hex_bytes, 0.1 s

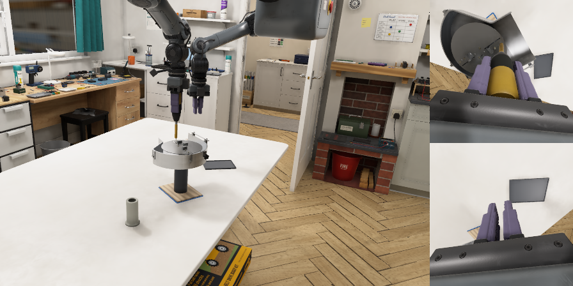R -56 400 1577, 0 100 0, 94 0 35, 13. L -127 327 1314, 1 100 0, 16 0 99, 36. Base. Camera 652, 2 33 94, 100 -6 0

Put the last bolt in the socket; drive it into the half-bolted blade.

800800800800800800DDC7F97F9800800800800B55800800800
